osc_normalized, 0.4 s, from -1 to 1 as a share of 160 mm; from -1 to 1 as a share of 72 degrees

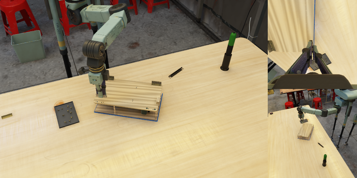R 830 -33 888, 0 0 -100, 85 -52 0, 0. Base. Camera 1696 -155 1713, -70 23 -68, 33 94 -3

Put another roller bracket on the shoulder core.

[-0.008, -0.028, -0.028, 0.000, 0.000, 0.000, 1.00, 0.000, 0.000, 0.000]
